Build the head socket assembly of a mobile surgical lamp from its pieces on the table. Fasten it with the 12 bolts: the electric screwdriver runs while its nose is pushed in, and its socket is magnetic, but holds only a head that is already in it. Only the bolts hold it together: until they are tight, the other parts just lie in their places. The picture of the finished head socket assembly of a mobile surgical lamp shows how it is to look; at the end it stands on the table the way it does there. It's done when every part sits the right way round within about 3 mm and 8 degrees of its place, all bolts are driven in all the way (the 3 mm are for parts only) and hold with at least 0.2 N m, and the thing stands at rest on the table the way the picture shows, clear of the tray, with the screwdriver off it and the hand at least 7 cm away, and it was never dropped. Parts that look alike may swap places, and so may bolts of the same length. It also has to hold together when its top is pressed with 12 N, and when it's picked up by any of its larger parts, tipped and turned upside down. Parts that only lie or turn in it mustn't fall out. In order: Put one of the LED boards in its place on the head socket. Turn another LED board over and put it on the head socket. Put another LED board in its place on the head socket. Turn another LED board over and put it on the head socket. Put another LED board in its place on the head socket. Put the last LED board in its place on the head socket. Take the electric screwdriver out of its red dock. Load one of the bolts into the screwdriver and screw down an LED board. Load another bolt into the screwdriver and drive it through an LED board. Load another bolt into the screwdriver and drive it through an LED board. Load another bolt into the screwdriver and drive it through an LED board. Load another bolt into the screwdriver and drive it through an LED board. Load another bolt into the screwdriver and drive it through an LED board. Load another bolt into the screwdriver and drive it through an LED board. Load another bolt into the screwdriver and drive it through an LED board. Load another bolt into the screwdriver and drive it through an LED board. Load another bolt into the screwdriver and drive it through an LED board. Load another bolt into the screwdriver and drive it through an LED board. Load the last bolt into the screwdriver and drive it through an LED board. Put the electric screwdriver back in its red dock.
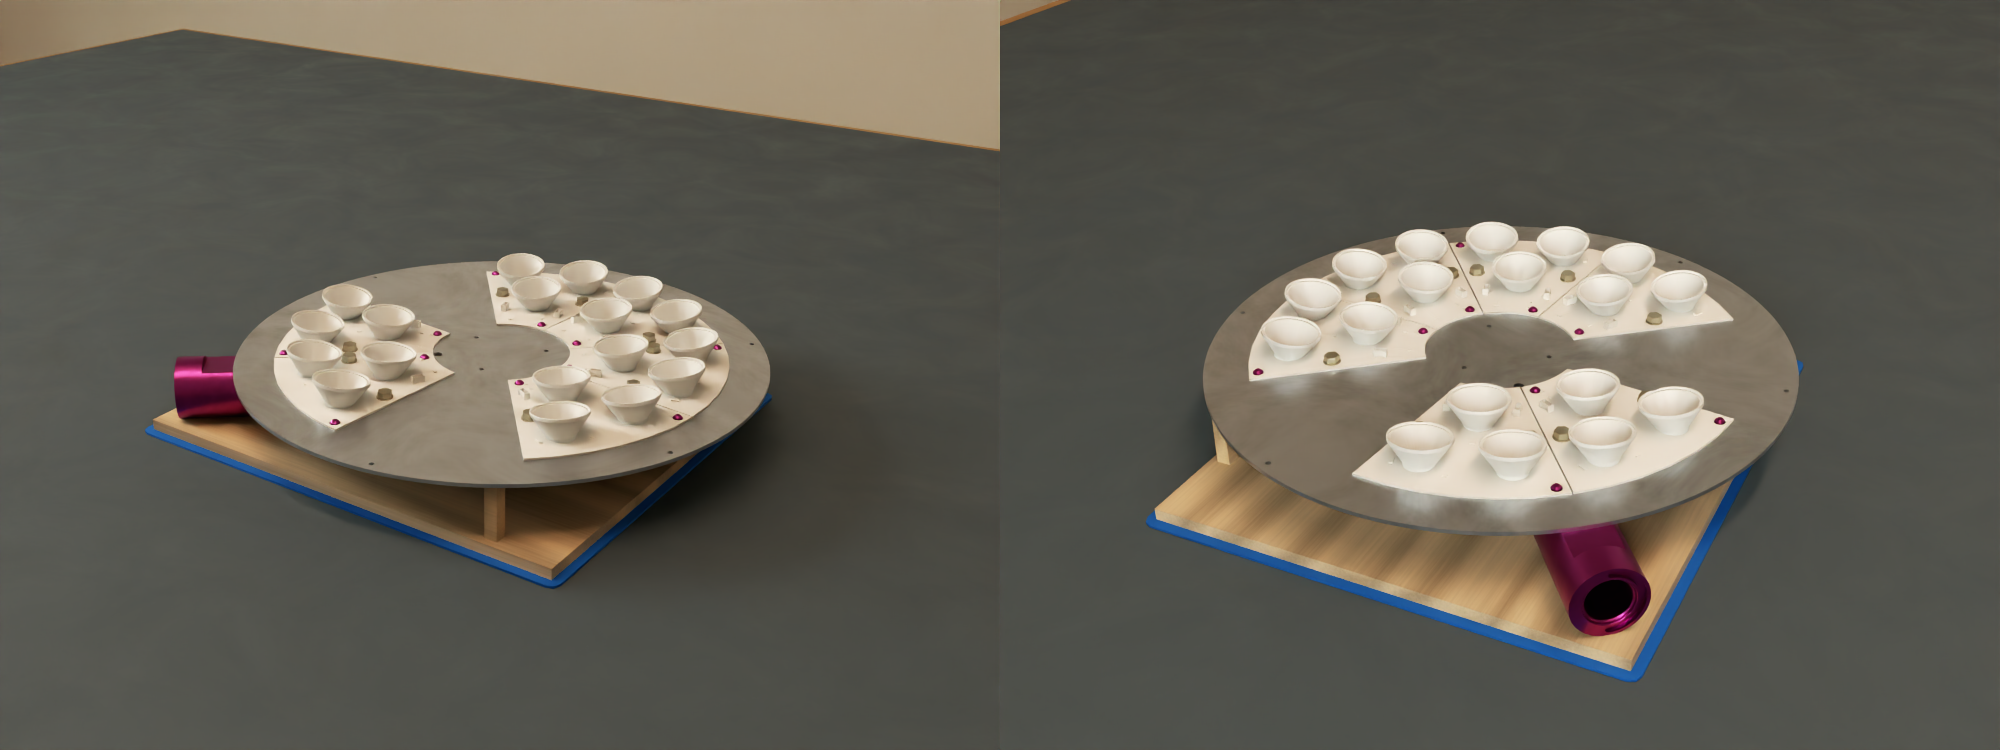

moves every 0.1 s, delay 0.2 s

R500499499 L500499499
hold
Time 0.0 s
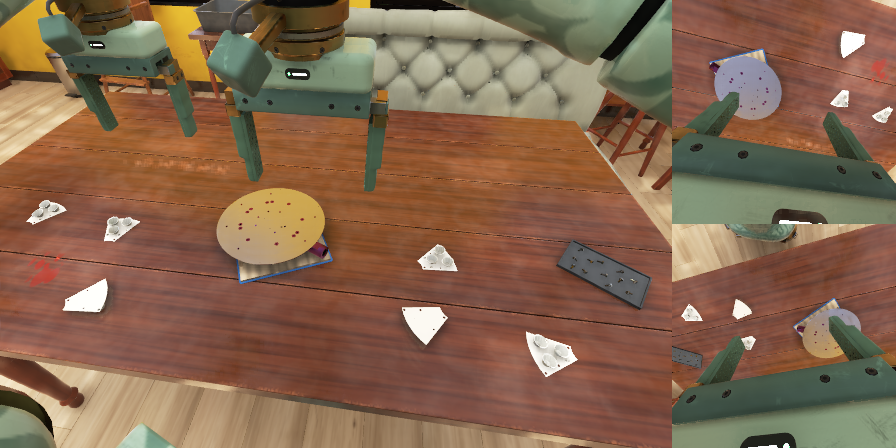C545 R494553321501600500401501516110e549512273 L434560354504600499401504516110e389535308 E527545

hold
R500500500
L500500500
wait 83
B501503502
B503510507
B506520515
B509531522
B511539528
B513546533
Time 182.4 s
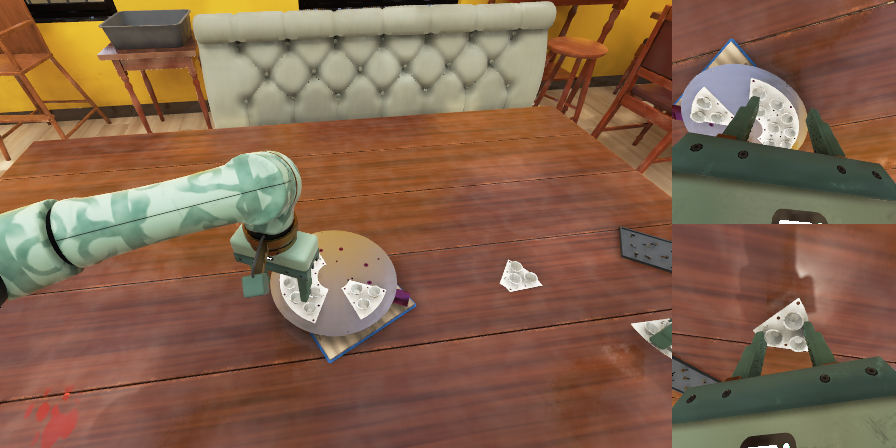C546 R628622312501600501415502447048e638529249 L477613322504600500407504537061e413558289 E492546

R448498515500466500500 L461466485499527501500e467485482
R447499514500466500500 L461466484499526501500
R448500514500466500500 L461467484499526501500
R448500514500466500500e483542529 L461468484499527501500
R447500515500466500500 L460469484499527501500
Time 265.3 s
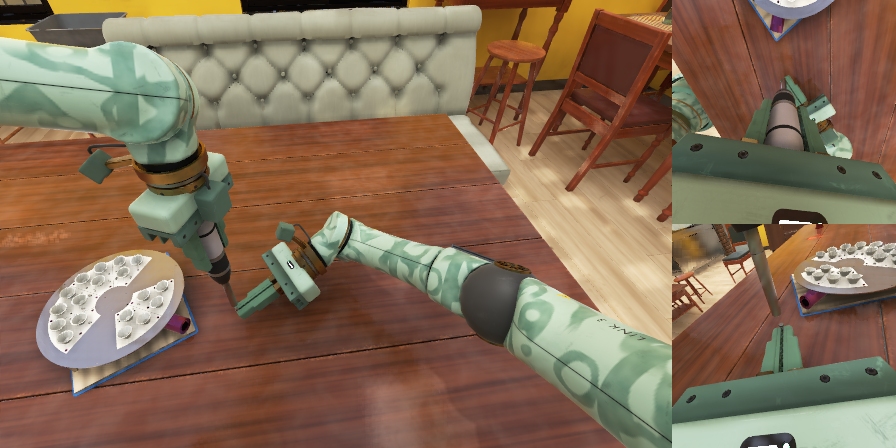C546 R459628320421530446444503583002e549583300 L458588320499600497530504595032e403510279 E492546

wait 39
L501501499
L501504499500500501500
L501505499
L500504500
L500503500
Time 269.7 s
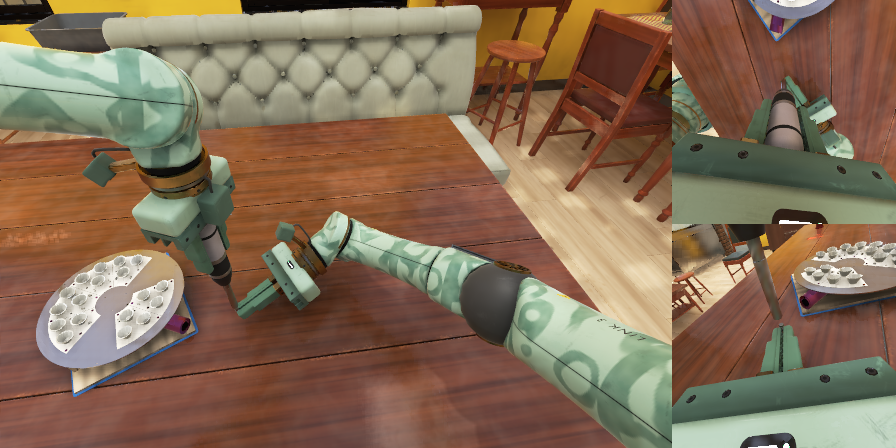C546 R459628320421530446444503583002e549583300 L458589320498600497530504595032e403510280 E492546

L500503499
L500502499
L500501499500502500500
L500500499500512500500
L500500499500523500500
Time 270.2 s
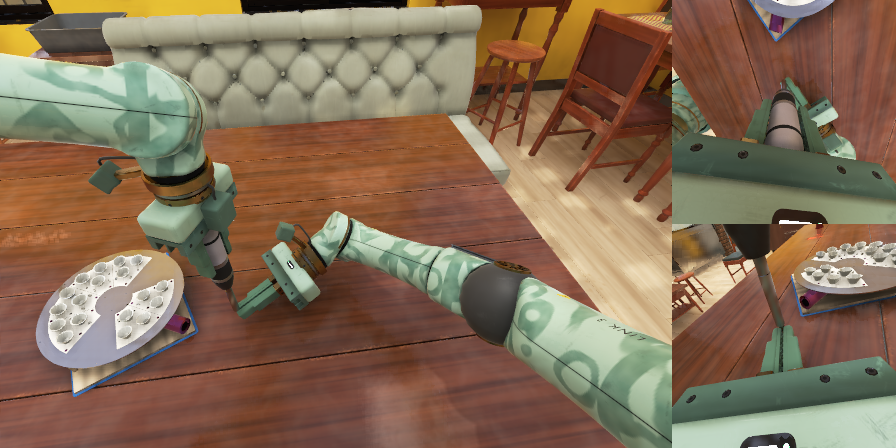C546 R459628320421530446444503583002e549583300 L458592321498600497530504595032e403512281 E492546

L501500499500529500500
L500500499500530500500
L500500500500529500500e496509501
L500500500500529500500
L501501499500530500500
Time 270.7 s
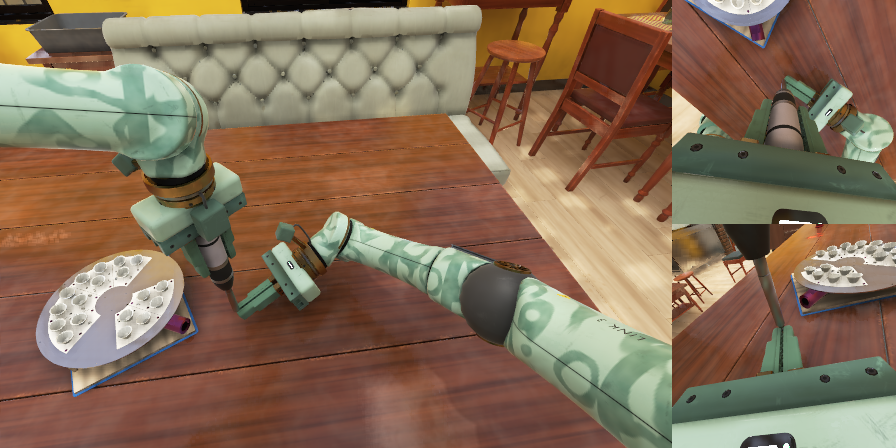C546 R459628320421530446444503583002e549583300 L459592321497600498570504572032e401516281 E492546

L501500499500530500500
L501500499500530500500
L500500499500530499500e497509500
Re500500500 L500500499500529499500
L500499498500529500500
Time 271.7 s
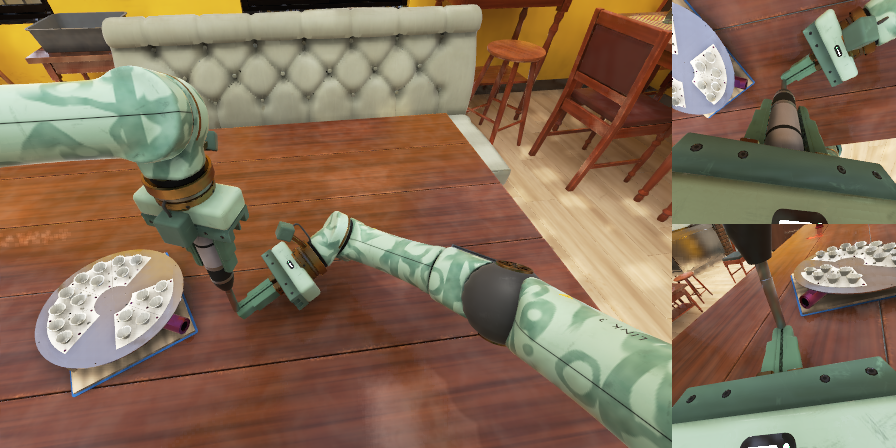C546 R459627320421530446444502583002e549583300 L460592320497600502592504462032e398528282 E492546

L501499499500530499500
L501499499500530500500
L500499499500528500500
L500499499499518499500
hold
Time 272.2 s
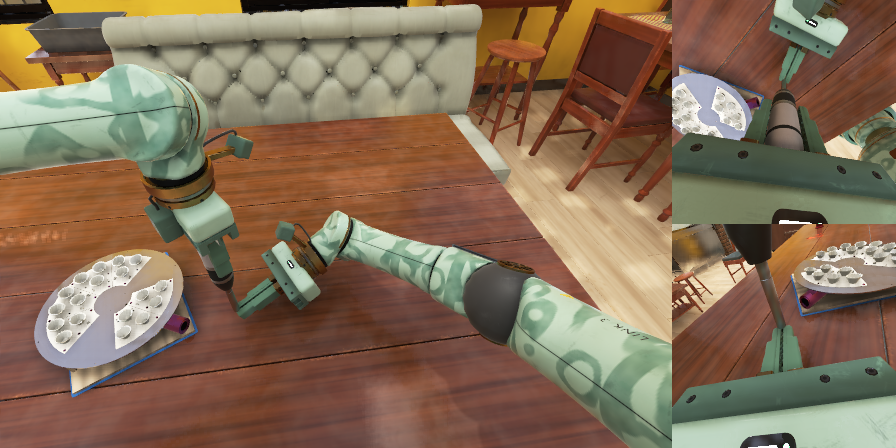C546 R459627320421530446444503583002e550583300 L460592319498600504562504422032e397531282 E492546

L501499499500501500500
hold
hold
hold
hold
hold
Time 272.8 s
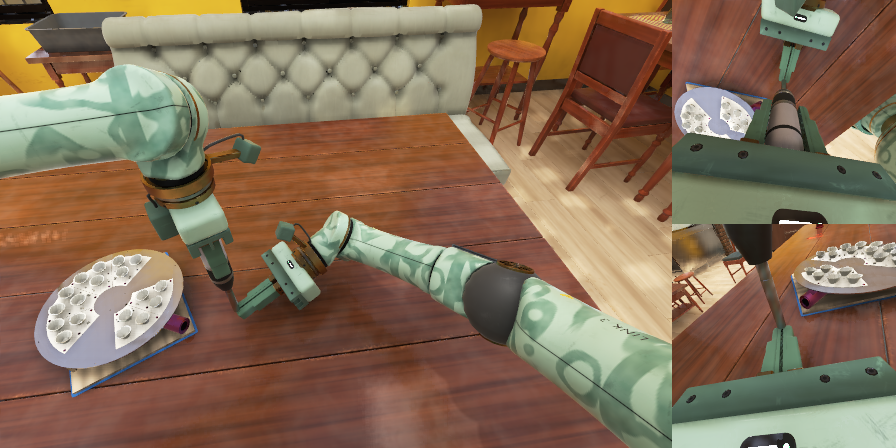C546 R459627320421530446444503583001e550583300 L460592319499600504553504415032e397533282 E492546

hold
hold
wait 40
R500499500500500500519
hold
R500500499
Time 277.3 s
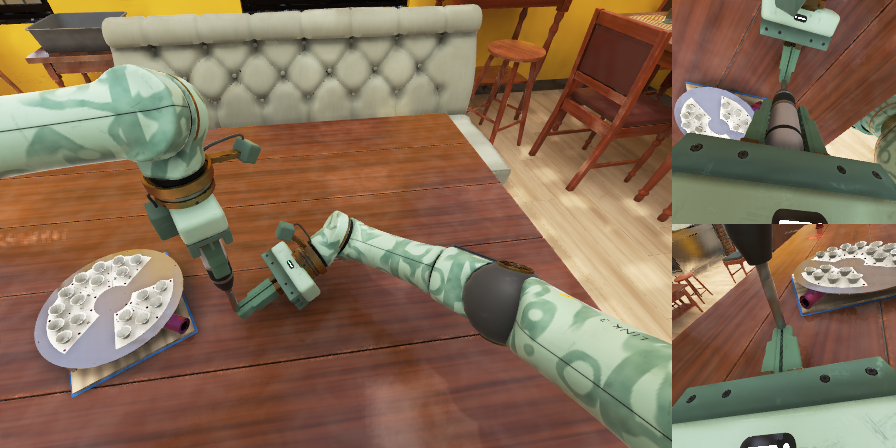C546 R459627320421530446444503583002e550583300 L460592319499600504553504415032e397533282 E492546

hold
hold
hold
hold
hold
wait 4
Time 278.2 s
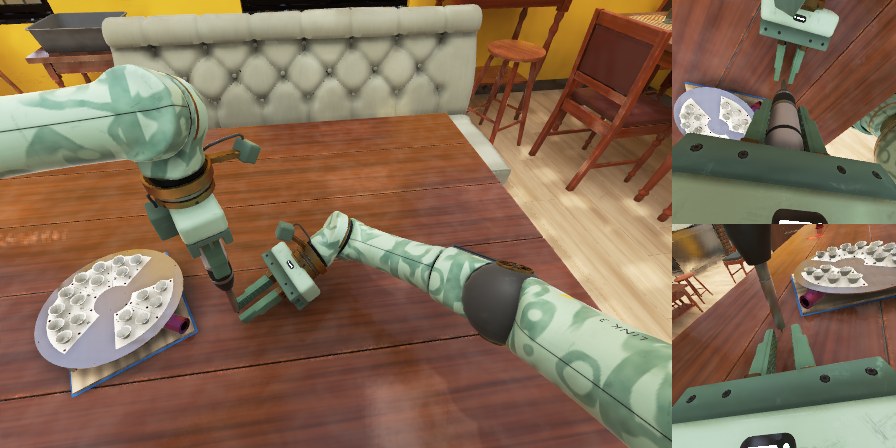C546 R459627320421530446444503583020e549583300 L460592319499600503553503415032e397533282 E492546

hold
hold
hold
hold
hold
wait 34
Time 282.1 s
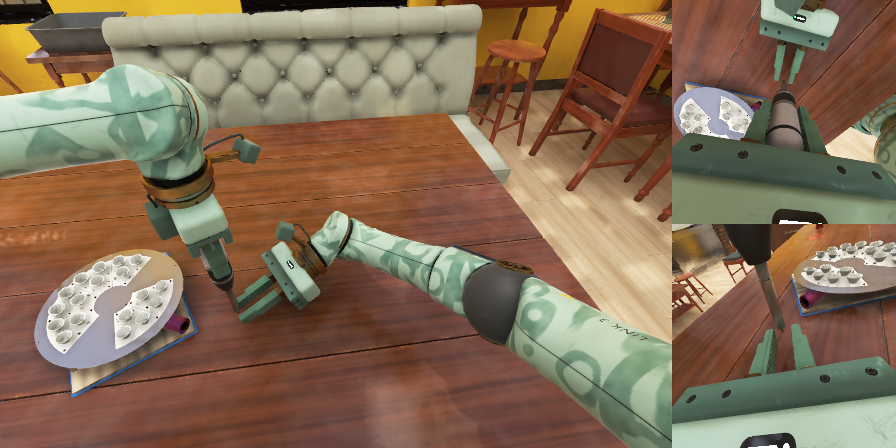C546 R459627320421530446444503583020e549583300 L460592319499600503553503415032e397533282 E492546

hold
R502498501 L499496499500499500500
R505497502499500499500 L497494498500498500500
R511495504498502496500 L489492497500492500500
R518493505496504492500 L479491496500485500500
R527492507491507486500 L467493494500478500500
R536494508487510480536 L456496493500471500500
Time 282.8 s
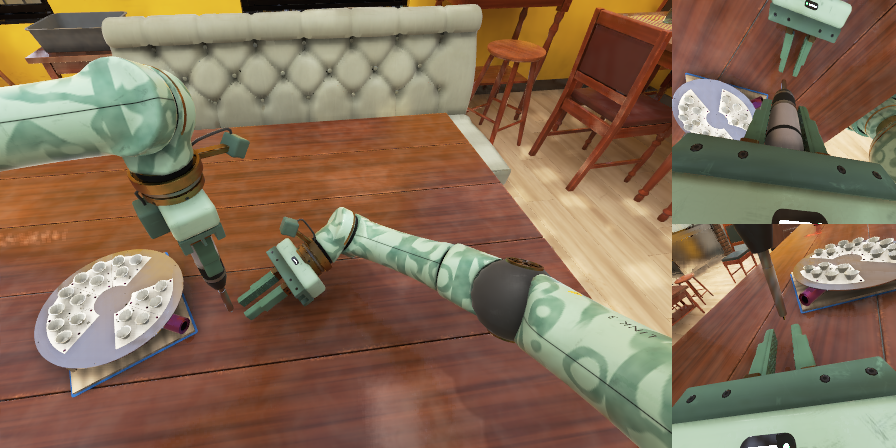C546 R464625322422533447447509584020e556582301 L455589318499600503563503423032e393531279 E492546

R544497508484513475500 L449498492500466500500
R550500508482516472500 L446498492499464500500
R552502507482518470500 L447500491499465501500e474496465
R553502507482520470500 L448500492500465501500
R552502507484522471500 L455502493500470501500
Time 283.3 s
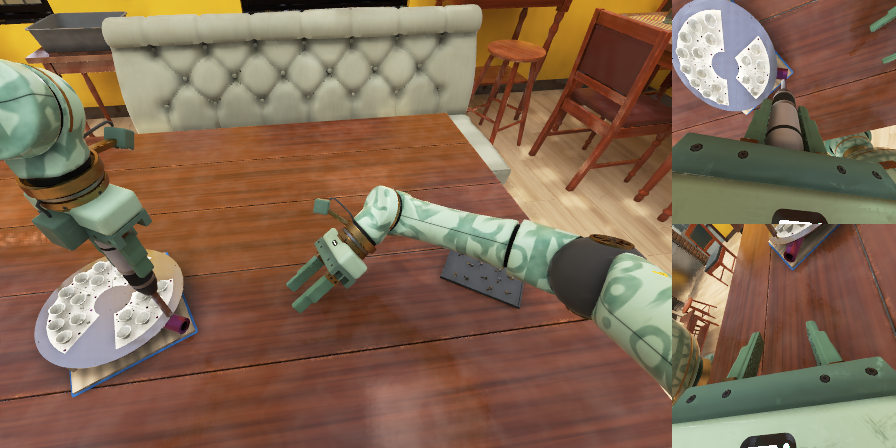C546 R489625326429554455485551585056e579573304 L428589315497600501596503473032e377529262 E492546

R552504507485523472500 L465504494500476500500
R553503508486525473500 L477503497500484500500
R554502508487527473500 L488502498500492501500
R555502508488528473500 L496501499500497501500
R555502508490529475500
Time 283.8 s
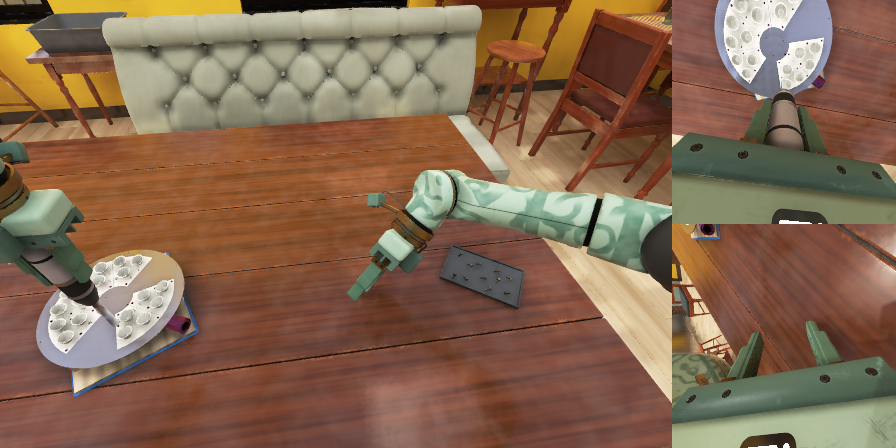C546 R515626329443575465545564563056e594564303 L412592313497600500599503511032e372531252 E492546

R555501508492531476500 L500499500
R555501508493532476500
R554501509495533478500
R554501509497534479500
R554501508498535480500
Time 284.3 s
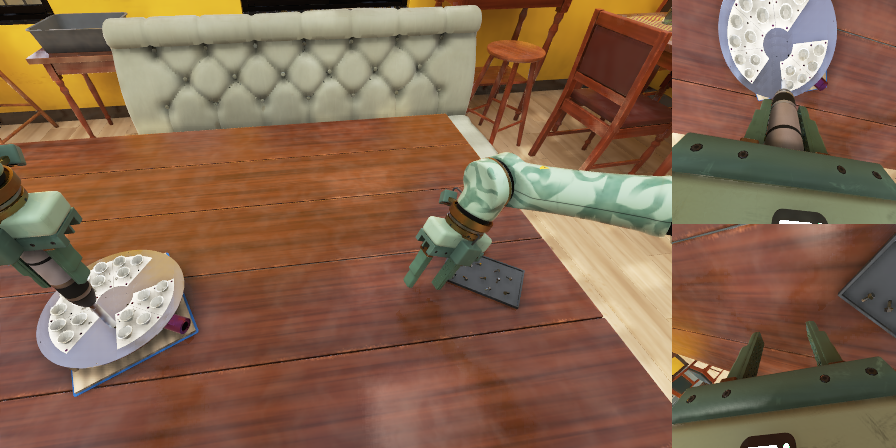C546 R543626333465591479592538512056e608553298 L411592313496600500599504513032e371531252 E492546

R554501509500536481500
R550503508502533483500
R544505506502528485500
R533508504502521489500
R522511503501513493500
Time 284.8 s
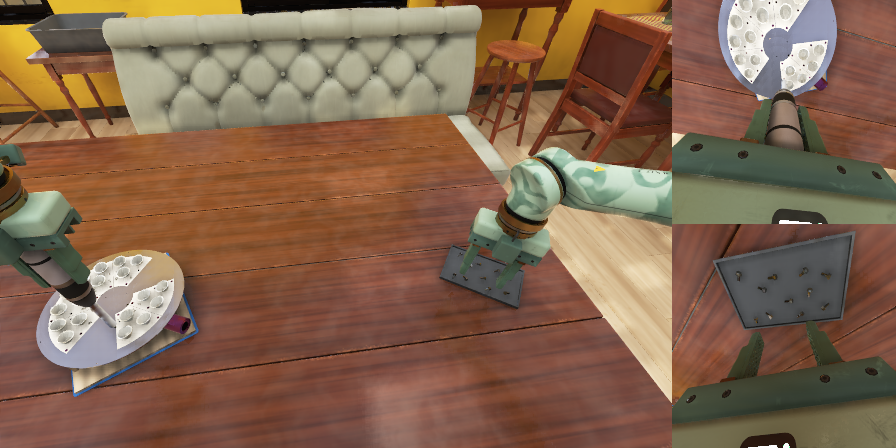C546 R570627338488599494587508452056e617548290 L411592313496600500599504512032e371531252 E492546

R511510502500507496500
R504507501
R501504500
hold
hold
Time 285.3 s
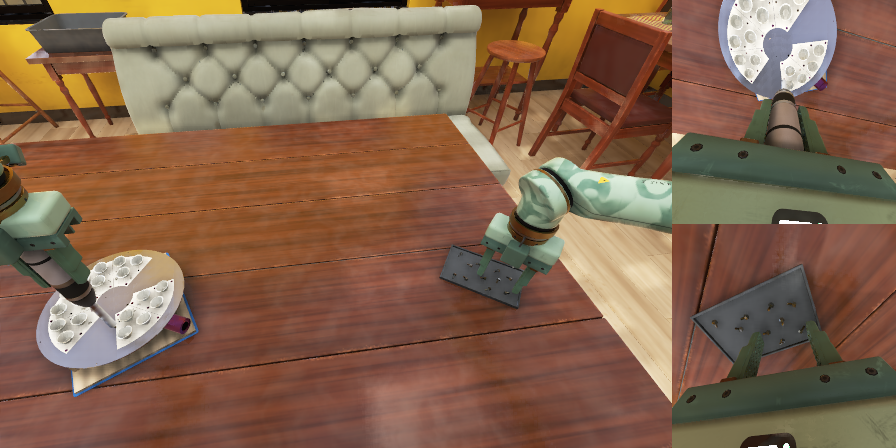C546 R578632339496600496578500437056e619549289 L411592313496600500599504512032e371531252 E492546

hold
hold
hold
hold
hold
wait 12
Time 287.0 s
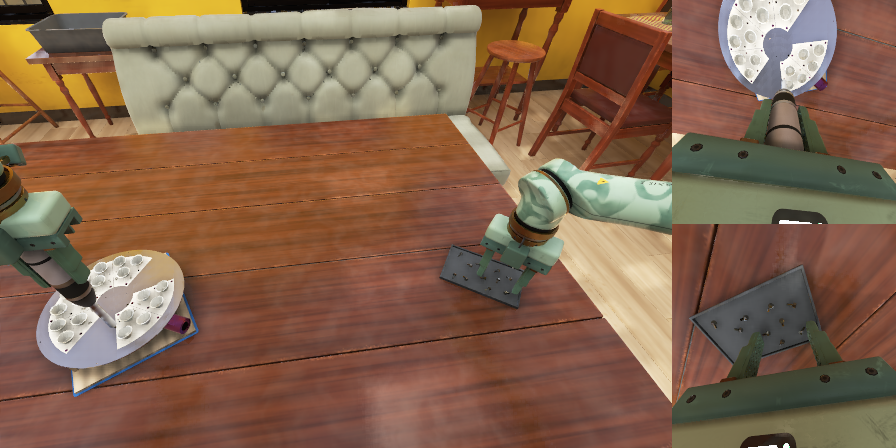C546 R578632339496600496578500437056e618549289 L411592313496600500599504512032e371531252 E492546

hold
hold
hold
hold
hold
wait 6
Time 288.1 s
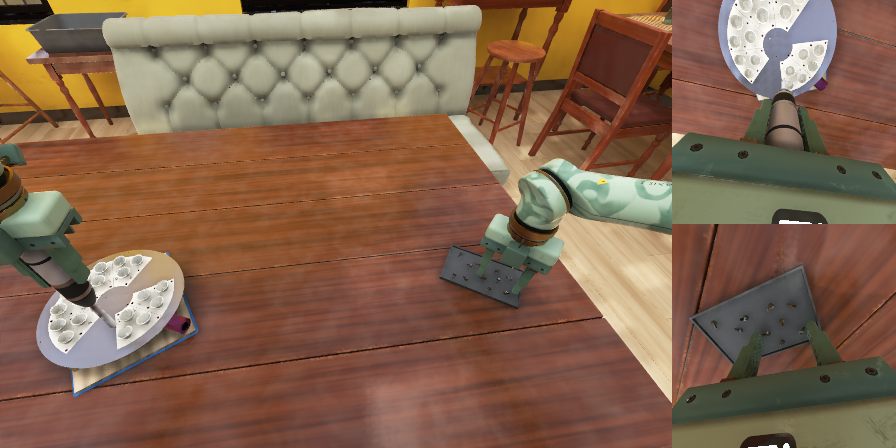C546 R578632339496600496578500437056e618549289 L411592313496600500599504512032e371531252 E492546

hold
hold
hold
hold
hold
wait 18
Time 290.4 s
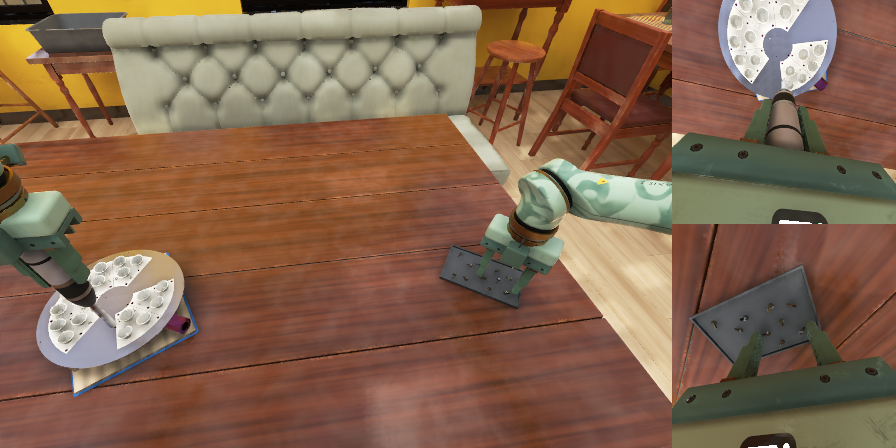C546 R578632339496600496578500437056e618549289 L411592313496600500599504512032e371531252 E492546

R500499499500500500460
R500500499500500500460 L500500500
R500500500500501500470 L500503501
R500500500500502500500 L500505501
R500501499501503500500 L500505500
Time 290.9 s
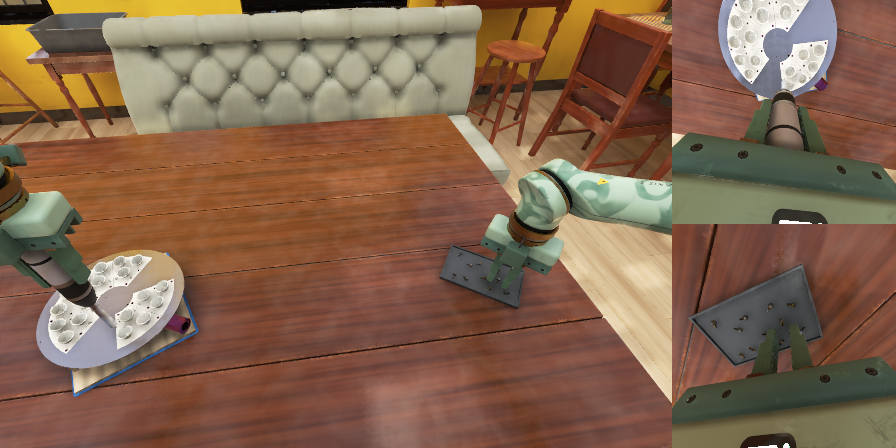C546 R578632339497600496578500437016e619549289 L411593314496600500599504512032e371531252 E492546

R500502499501504500500 L500504499
R500503499500503500500 L500502499
R500504499500502500500
R501505500 L500500500
R501504500500501500500 L500499499
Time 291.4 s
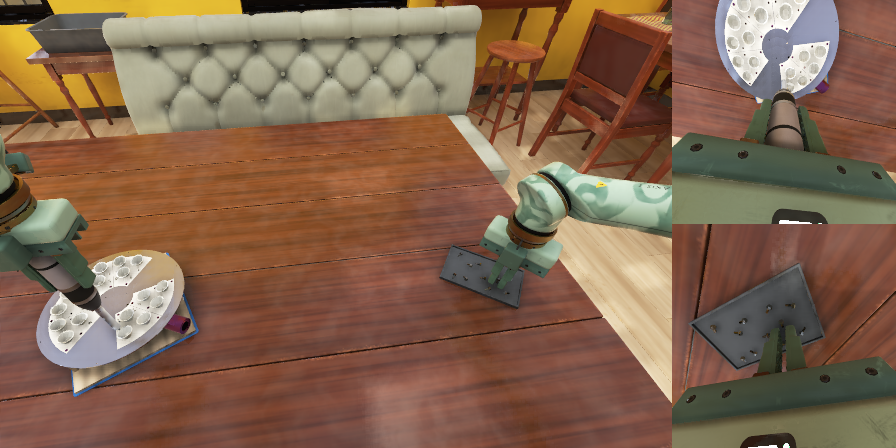C546 R577634339496600497574501433007e618550288 L411596314496600500599504512032e371533252 E492546

L500500498
R499501499 L501500498
L502500499
L501500501
L499499502
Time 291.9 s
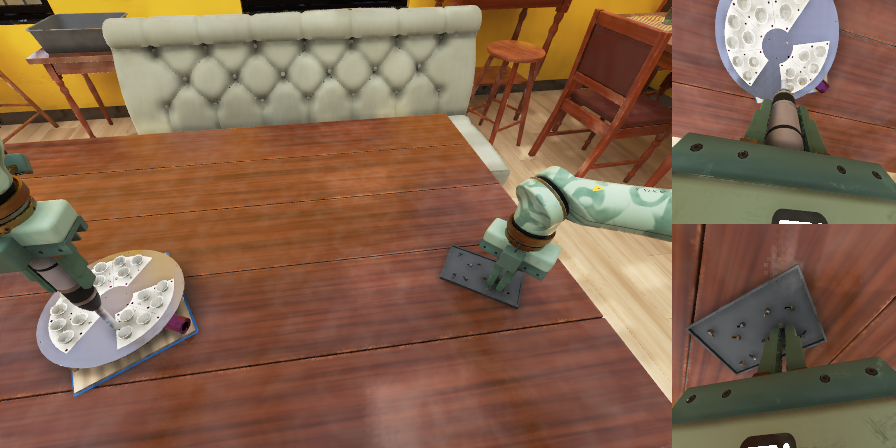C546 R577635340496600497573501432007e618551289 L411596314496600501599504513032e371533252 E492546

hold
L499498499
L499498498
L500499499
hold
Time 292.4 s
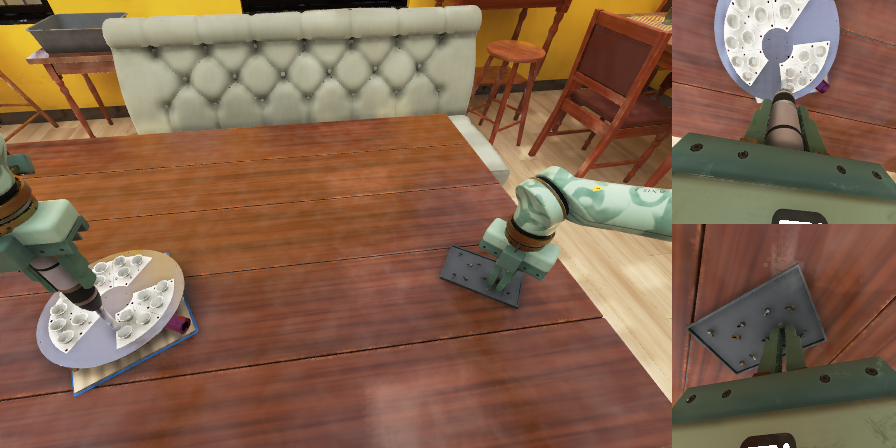C546 R577635339496600497573501432007e618551289 L411596314497600500599503512032e371533252 E492546

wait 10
R500500500
hold
hold
R500500500500500500503
R500500500500500500503
R500500500500500500497
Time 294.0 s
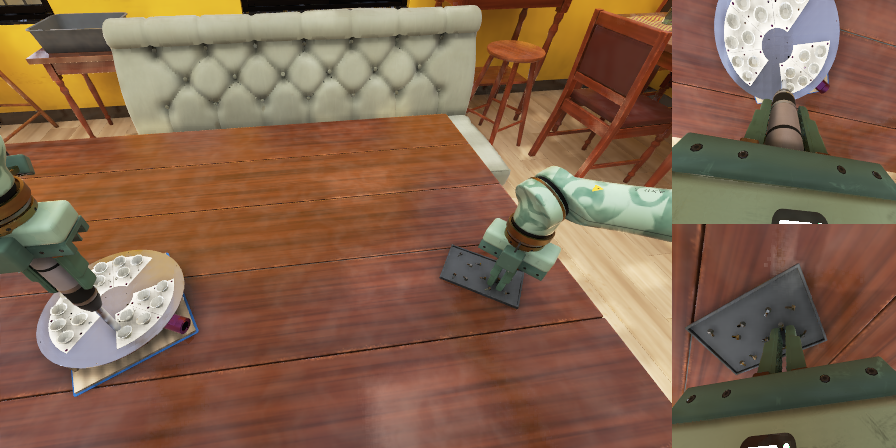C546 R577635340496600497573501432007e618551289 L411596314497600500599503512032e371533252 E492546

hold
hold
L501501500
R500500500500500500495 L501502500
L500502500
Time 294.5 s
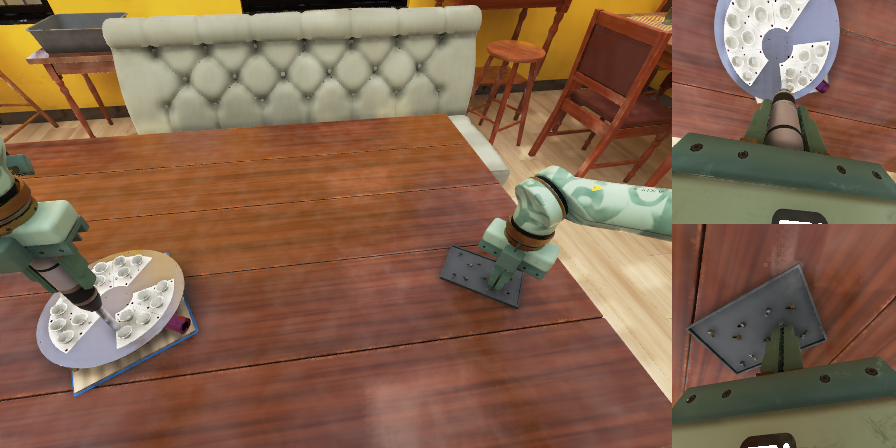C546 R577635340496600497573500432003e618551289 L411596314497600500599503512032e371533252 E492546

L500503500
L499504500
L499504500
L500504499
hold
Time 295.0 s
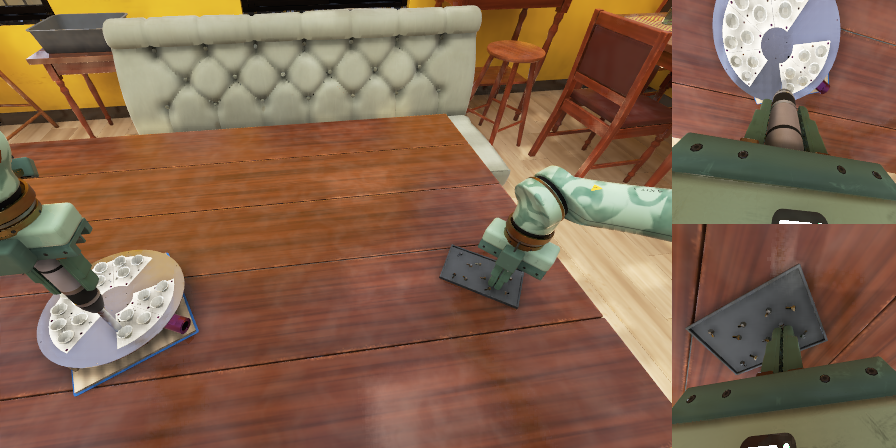C546 R577635340496600497573500432002e618551289 L411597314497600500599503512032e371533253 E492546

hold
L500503501
hold
L499503500
hold
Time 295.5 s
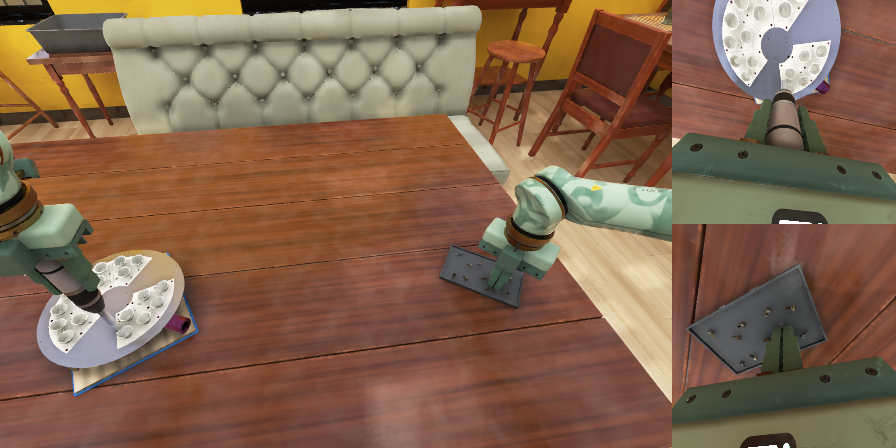C546 R577635340497600497573500432002e618551289 L411598314496600500599504512032e371534253 E492546

hold
L500503500
hold
hold
L500503500
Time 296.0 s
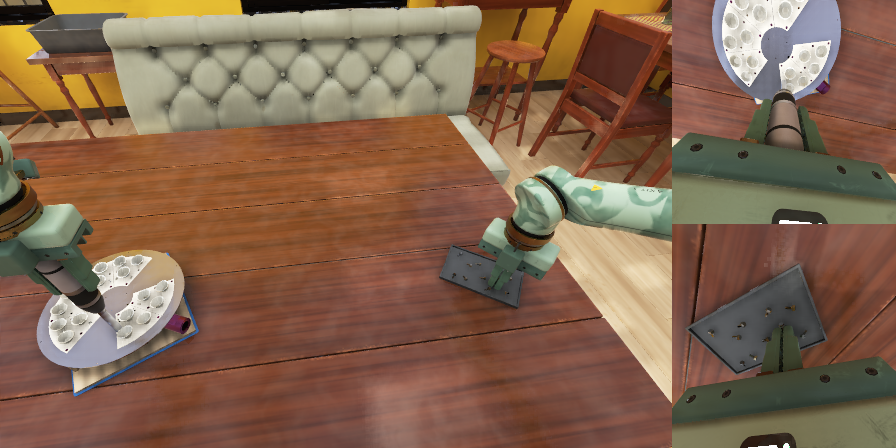C546 R577635340496600497573500432002e618551289 L411598314496600500599504513032e371534253 E492546

hold
hold
L500503500
hold
L500503500
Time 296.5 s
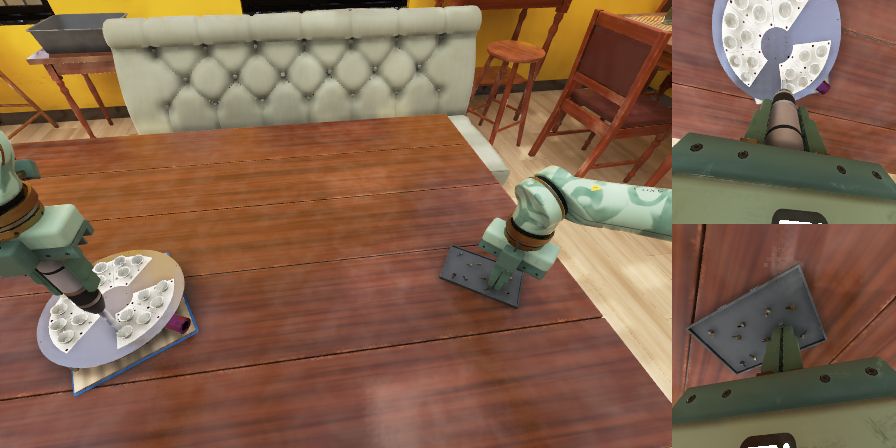C546 R577635340496600497573500432002e618551289 L411598314496600500599504512032e372534253 E492546

hold
L500503500
hold
L500503500
hold
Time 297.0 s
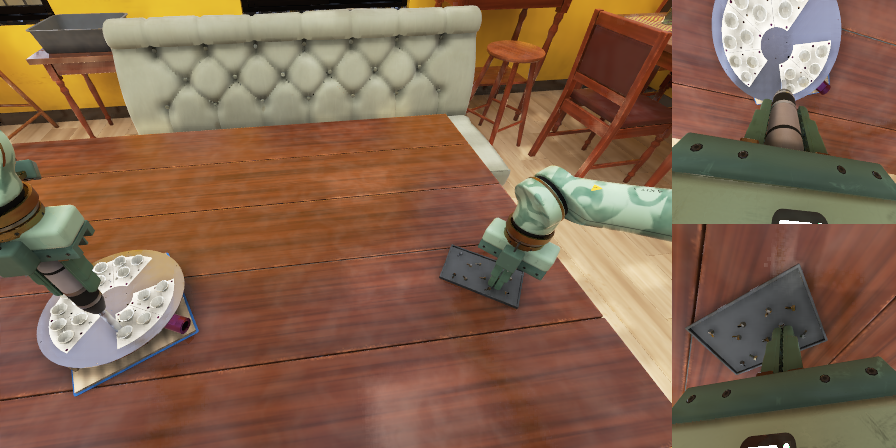C546 R577635340496600497573500432002e618551289 L411598314496600500599504512032e372534253 E492546

hold
hold
hold
hold
hold
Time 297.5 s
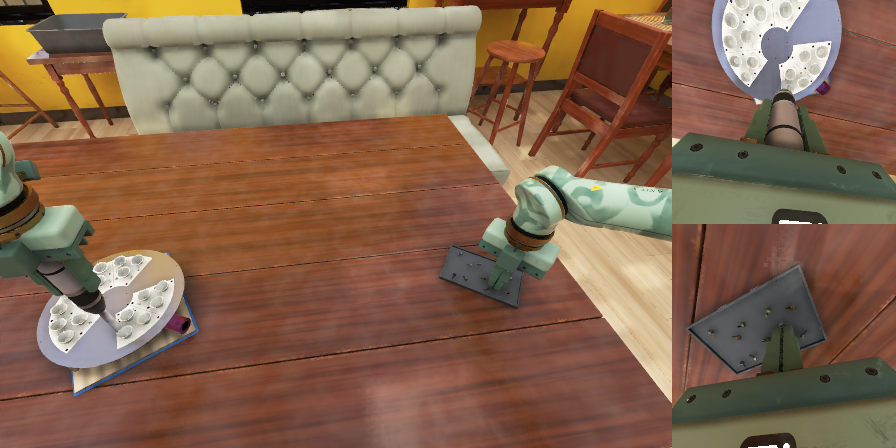C546 R577635340496600497573500432002e618551289 L411598314496600500599504513032e372534253 E492546

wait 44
R500498500
R499494500500499501500 L500502500
R493489499500495503500 L500499499
R485485497499489505500 L500497499
R473486495498481508500e497494506 L500494499
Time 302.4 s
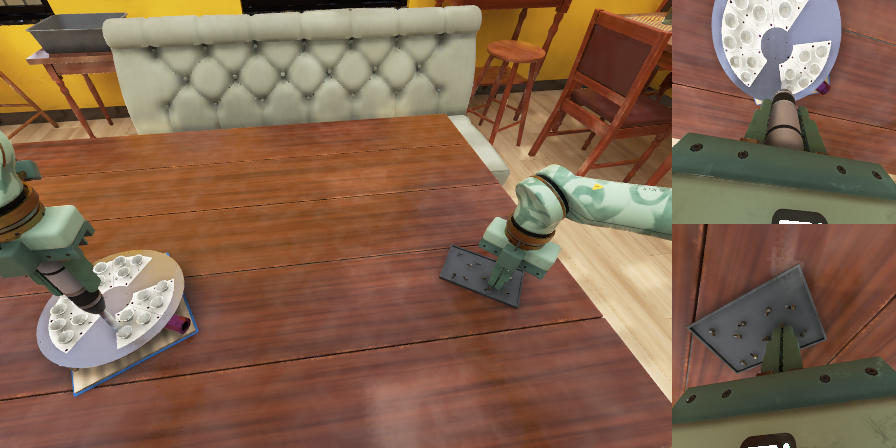C546 R577634340496600497574501432002e618551289 L411598314496600500599504512032e372534253 E492546

R461489493498474512500 L501490500500499500500e500493500
R452493492499469515500 L505485501500496500500
R447496490499465518500 L509482501500493500500
R446499489500464519500 L514482501500489500500
R445499490502465521500 L519482502500485500500
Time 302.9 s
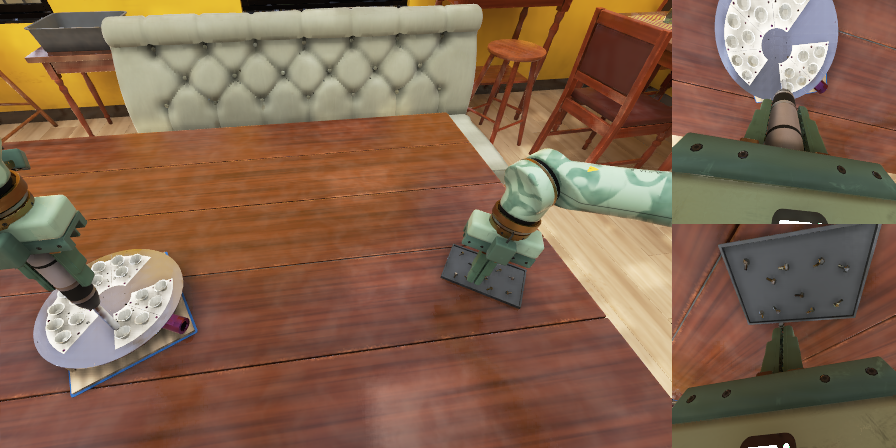C546 R558627335479597488594517472002e614549293 L413592314496600500599504517032e372529253 E492546

R444498490504466522500 L523483503500482500500
R444498490506467523500 L526485503500481500500
R445498489508468524500 L528489503500481500500
R445498489510469525500 L529493503500481500500
R445497490511471527500 L530497503500481500500
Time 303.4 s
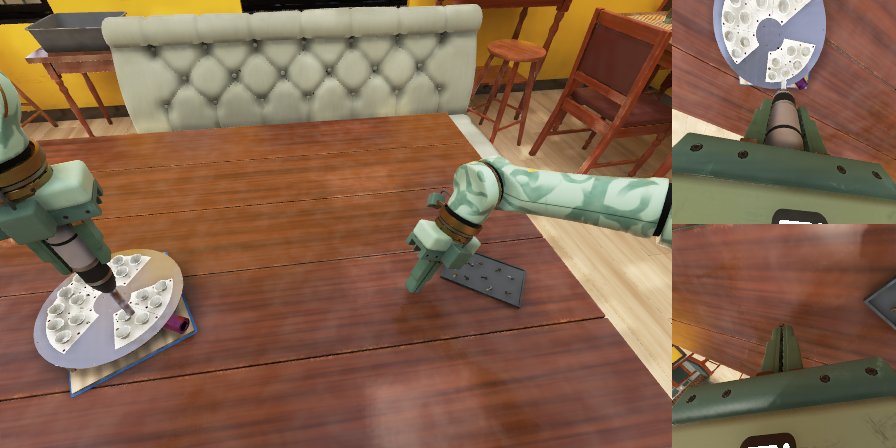C546 R532626331458586473582549529002e604555299 L422585315496600499590504543032e376523258 E492546

R445497491512472527500 L531498503500481499500
R445498490514474528500 L531498504500481499500e520486517
R445498490516475529500e466522503 L530498504500481500500
R446498491517477530500 L530498504500480500500e522488517
R445495491518479530500 L531497503501481500500
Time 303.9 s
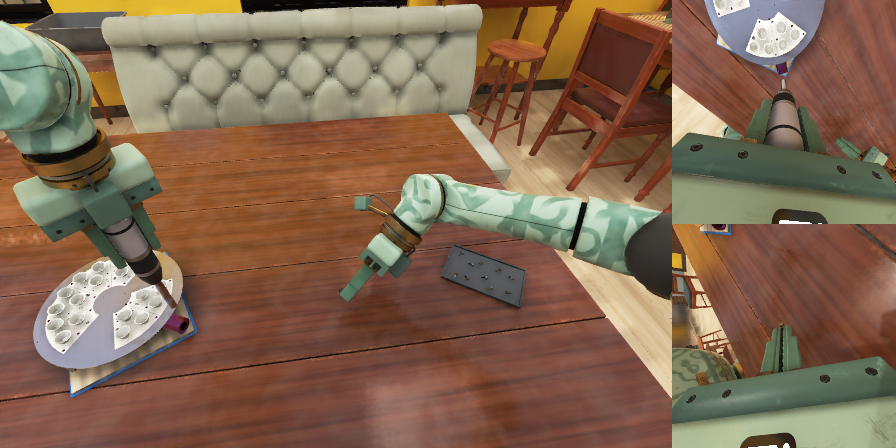C546 R503625326438568460523565573002e589567304 L439582317497600498569504572032e386516268 E492546

R445499490518481530500 L529501503501482500500
R447498492519483531500 L527500505501483500500
R454500492518486528500 L522502502500486499500
R462502493515489524500 L516504500500490500500
R473504495511492517500 L509506500500494500500
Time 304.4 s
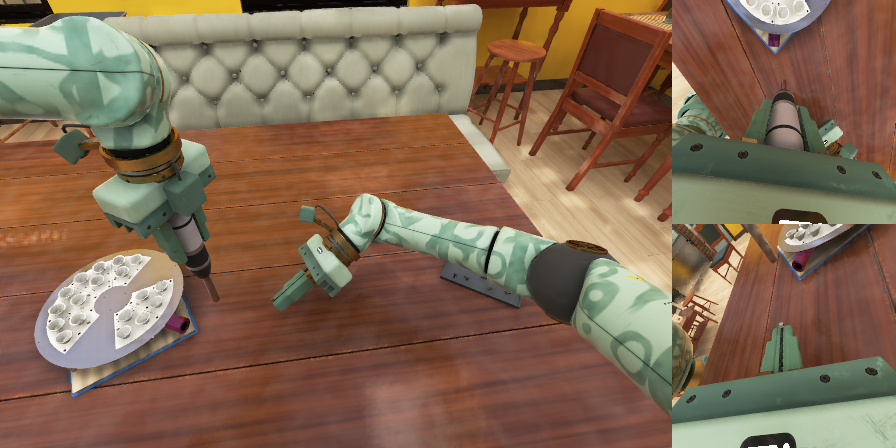C546 R473625322425543450461532586002e566579303 L454584320497600497540504592032e398511277 E492546

R484505497507496510500 L504507500
R493503499504498505500 L501505500
R498501499 L500503499
R500500499
hold
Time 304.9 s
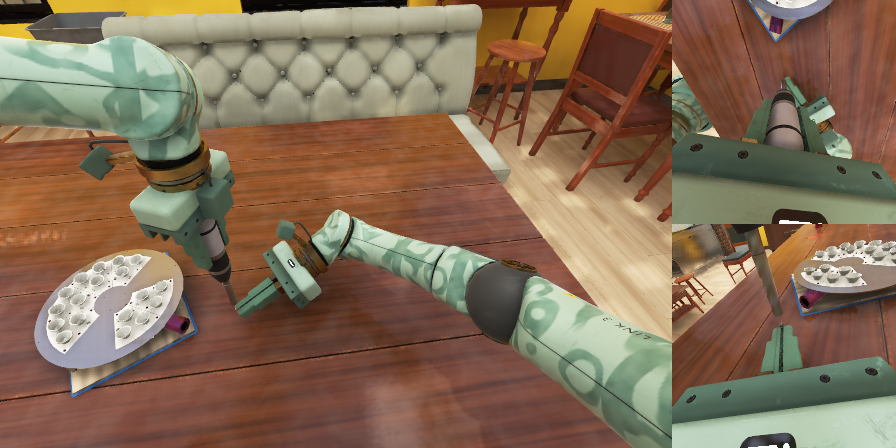C546 R460627320421530446444503583002e550582300 L459587321498600497530504595032e402512280 E492546

hold
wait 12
L501501499
L501504499
L501505500
L500504500
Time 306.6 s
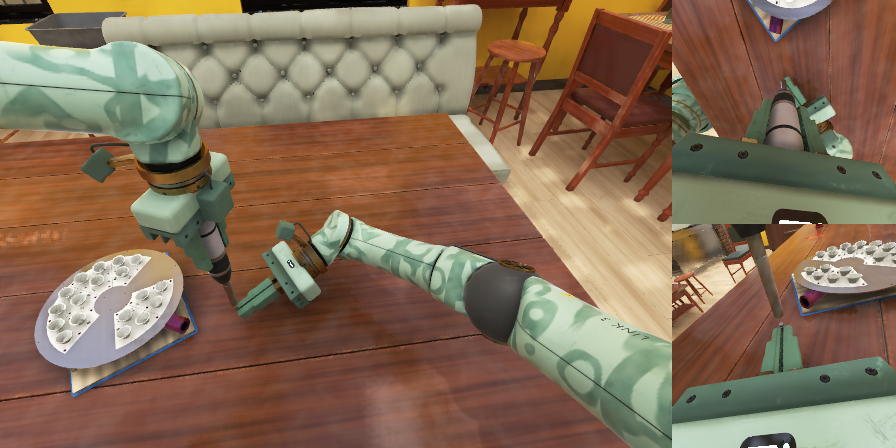C546 R459627320421530446444503583002e550583300 L459589321498600497530504595032e402513280 E492546

L500502499
L500501499
L500500499500507500500
L501500499500519500500
L501500499500527499500
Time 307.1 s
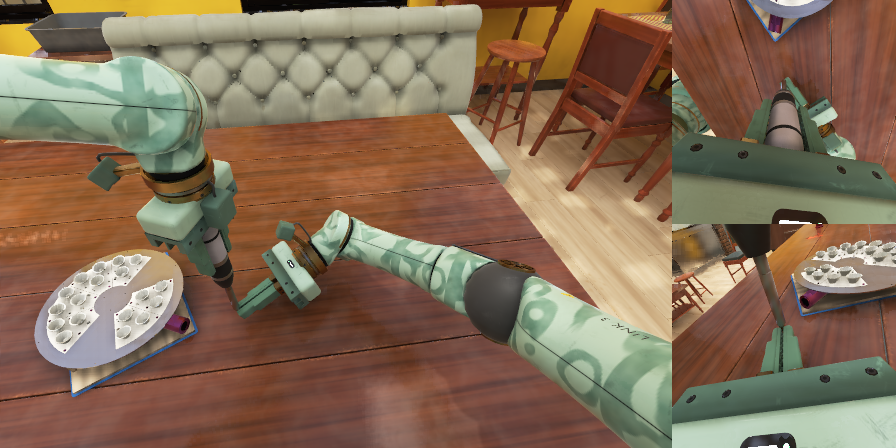C546 R459627320421530446444503583002e550583300 L459591321498600497530504595032e402514281 E492546

L500500499500529500500e496508501
Re498499499 L500500499500529500500
L501500500500530500500
R500497499500500501500 L500498499500530500500
L500501499500530500500
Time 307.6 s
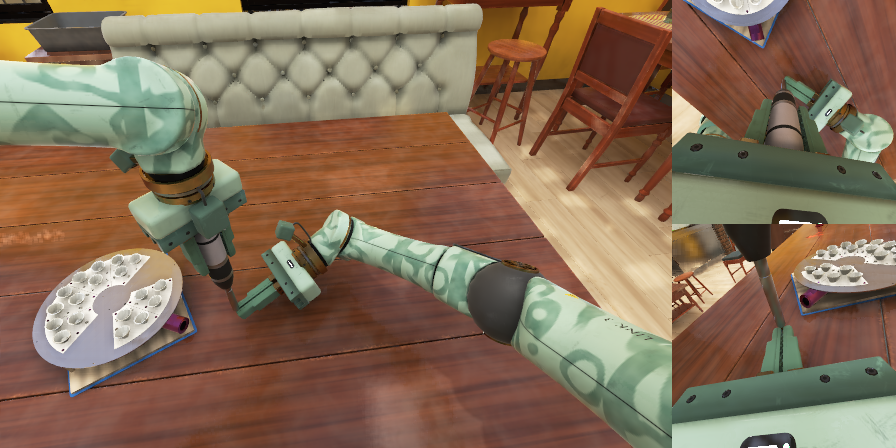C546 R459627320422530446444503583001e550583300 L459591320497600498570504571032e400518281 E492546

L500500501500529500500
L501499500500529500500
L500499499500530500500
L500499499500530499500
L500500499500530499500
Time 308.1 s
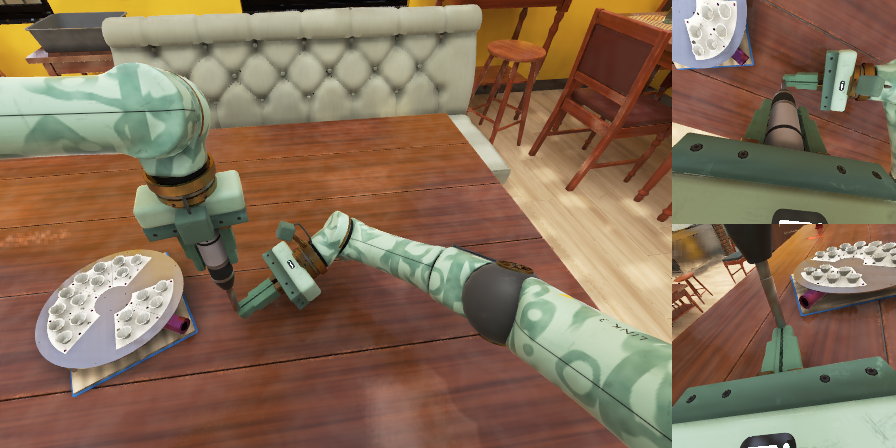C546 R459627320421530446444503583002e549583300 L460592321496600500597504522032e399524282 E492546

L501500499500530500500
L501499499500529500500
L501499499500529500500
L500499499500530500500
L500500499500530499500
